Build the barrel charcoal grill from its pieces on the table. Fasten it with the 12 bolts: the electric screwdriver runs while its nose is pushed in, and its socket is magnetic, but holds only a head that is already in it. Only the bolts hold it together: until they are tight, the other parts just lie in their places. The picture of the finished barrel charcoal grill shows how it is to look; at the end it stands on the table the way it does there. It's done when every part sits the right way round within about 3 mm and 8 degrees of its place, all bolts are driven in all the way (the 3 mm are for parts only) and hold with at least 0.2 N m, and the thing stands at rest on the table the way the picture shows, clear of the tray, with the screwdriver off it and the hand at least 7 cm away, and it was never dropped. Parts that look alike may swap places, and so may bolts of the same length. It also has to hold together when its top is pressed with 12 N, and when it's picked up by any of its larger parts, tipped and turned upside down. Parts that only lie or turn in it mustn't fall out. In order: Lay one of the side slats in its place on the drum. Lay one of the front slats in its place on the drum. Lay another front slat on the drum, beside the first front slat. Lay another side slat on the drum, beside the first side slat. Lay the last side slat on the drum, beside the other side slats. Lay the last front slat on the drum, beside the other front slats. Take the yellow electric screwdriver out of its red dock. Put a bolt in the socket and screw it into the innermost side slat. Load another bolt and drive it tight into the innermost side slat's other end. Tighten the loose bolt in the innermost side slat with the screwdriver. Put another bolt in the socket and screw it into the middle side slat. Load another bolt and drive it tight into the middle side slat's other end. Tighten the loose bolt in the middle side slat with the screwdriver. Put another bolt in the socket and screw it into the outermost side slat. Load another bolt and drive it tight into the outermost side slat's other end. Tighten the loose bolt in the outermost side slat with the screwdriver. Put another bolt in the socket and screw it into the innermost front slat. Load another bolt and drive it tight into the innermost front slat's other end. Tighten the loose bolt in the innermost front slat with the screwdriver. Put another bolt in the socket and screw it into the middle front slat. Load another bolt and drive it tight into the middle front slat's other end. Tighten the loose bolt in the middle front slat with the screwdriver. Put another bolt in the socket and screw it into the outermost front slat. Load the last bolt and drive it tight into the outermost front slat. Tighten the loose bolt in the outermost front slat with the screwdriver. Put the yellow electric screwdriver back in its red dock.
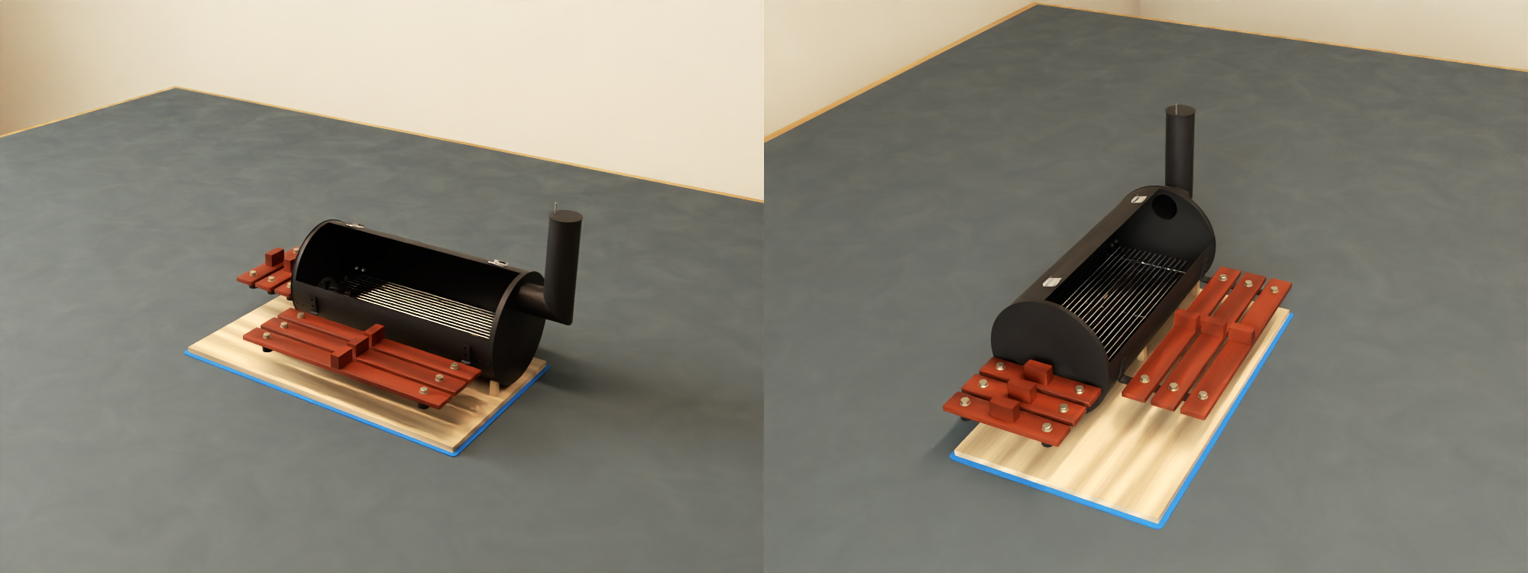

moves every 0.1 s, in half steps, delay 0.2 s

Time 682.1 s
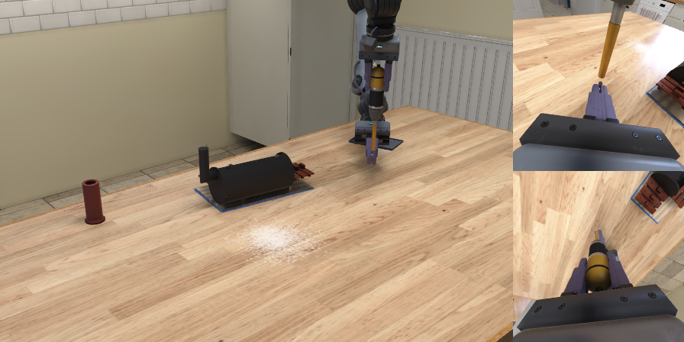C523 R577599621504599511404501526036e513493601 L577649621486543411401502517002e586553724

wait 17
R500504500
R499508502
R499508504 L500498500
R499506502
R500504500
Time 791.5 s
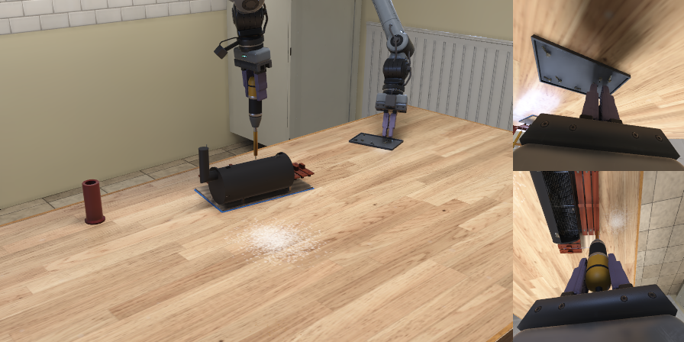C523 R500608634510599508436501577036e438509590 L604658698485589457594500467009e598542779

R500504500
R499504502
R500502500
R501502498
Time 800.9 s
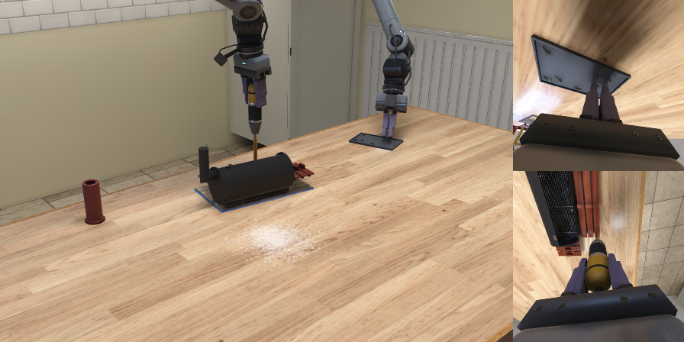C523 R500612634510599508436501577036e438510590 L604659698485589457594500467009e598542778

R498500499 L500512496
L497510497
R500500496 L499508497
L500508500
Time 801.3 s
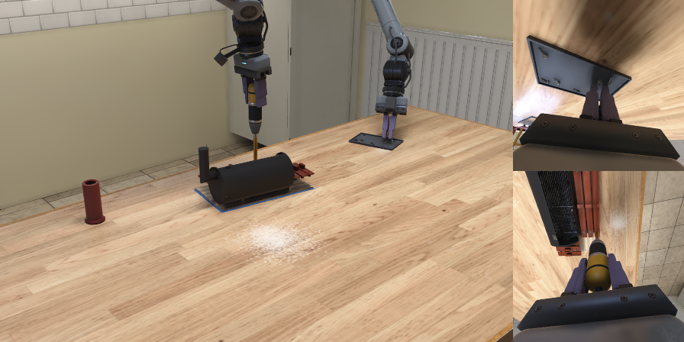C523 R500612634510599508436501577036e438510590 L604661698485589457594500467009e597543776

R504500495 L501506498
R505500498 L498504499500500500492
R504500501
R500500504
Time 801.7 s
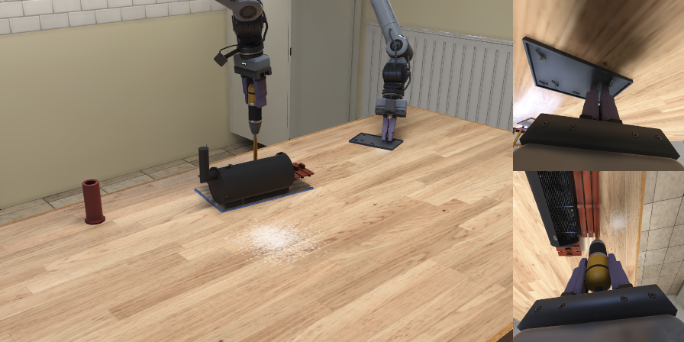C523 R500612633510599508436500577036e439510590 L604662698485589457594500467009e597544776

R498500506
R497500503
R496500500
hold
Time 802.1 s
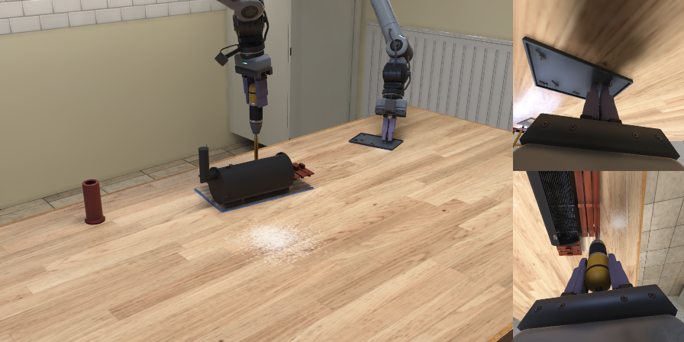C523 R500612634510599507436501577036e439510590 L604662698485589457594500467002e597544776

R497500497
hold
R501500496
hold
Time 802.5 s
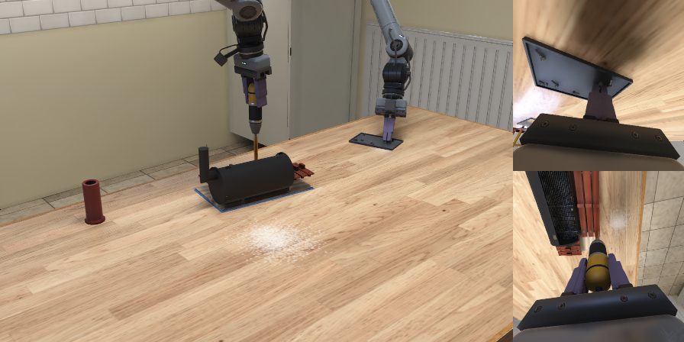C523 R500612634510599508436501577036e438510590 L604662698485589457594500467002e597544776

R503498499
R502498501
R500498500
R498498499
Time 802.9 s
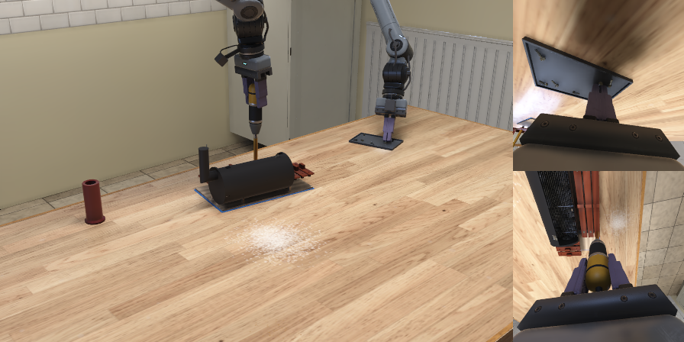C523 R500612634510599508436500577036e439510590 L604662698485589457594500467002e597544776

hold
hold
hold
hold
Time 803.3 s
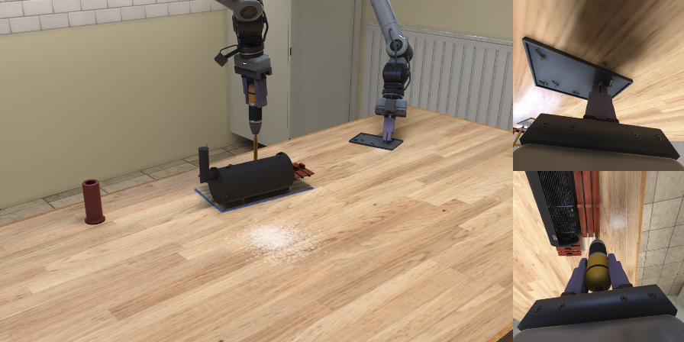C523 R500612634510599508436500577036e438510590 L604662698485589457594500467002e597544776

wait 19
L498494499
R500500500 L498472499
R500502500 L497452490497506497500
R500504500 L493446469494516489500
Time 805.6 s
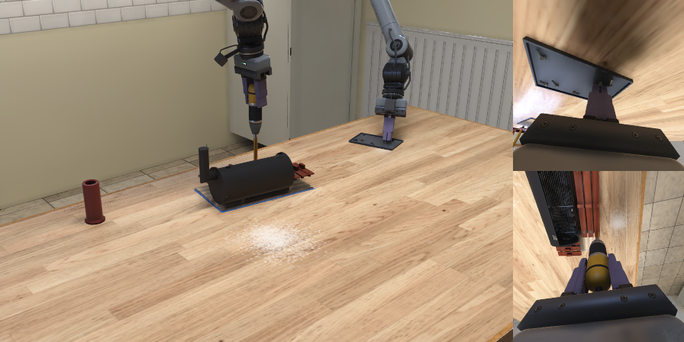C523 R500612634510599508436500577036e438510590 L603661697485589457594500467002e597543778

R500506500 L482454452490528481500
L480474443487538473500
R498506499 L481490445486542469500
L480498447485542466500
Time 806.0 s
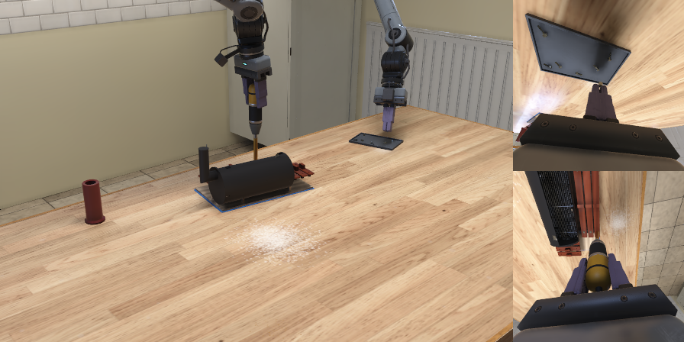C523 R500612634510599508436500577036e439510590 L601650690488588455587488453002e600540779

L481500450487542467500
L482502452487542467500
L486502454488542465500
L484502453489540463500
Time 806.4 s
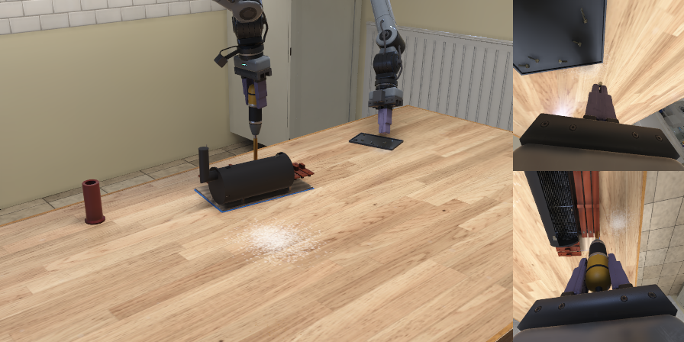C523 R500613634510599508436501577036e438510590 L597650678494586449562463431002e599543774

L483504455490540464500
R500506500 L485504456490540464500
L487502456491540462500
L483500457492540460500
